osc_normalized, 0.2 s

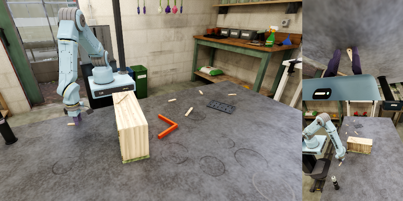R 481 -216 21, -1 -3 -100, 91 -40 0, 30. Base. Camera 1273 -123 521, -81 34 -48, 40 92 -2

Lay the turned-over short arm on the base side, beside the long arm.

[0.000, -0.022, 0.073, 0.014, 0.001, -0.152, -0.89, 0.000, 0.000, 0.000]
